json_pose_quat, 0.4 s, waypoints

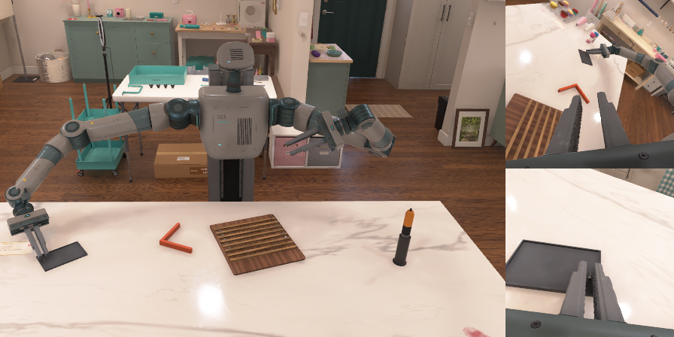R 597 -708 784, 74 48 -47, 54 -84 0, 11. L 563 155 1149, -1 -91 -42, -70 -29 65, 24. Base. Camera 1933 -155 1775, -88 12 -45, 12 99 3
{"right": {"position": [0.597, -0.708, 0.784], "rotation": [0.144, -0.822, -0.243, -0.494], "gripper": 0.011}, "left": {"position": [0.563, 0.155, 1.149], "rotation": [0.500, 0.779, -0.322, 0.200], "gripper": 0.024}, "base": [0.000, 0.000, 0.000]}

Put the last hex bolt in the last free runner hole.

{"right": {"position": [0.594, -0.704, 0.784], "rotation": [0.117, -0.835, -0.196, -0.501]}, "left": {"rotation": [0.501, 0.778, -0.322, 0.201]}}
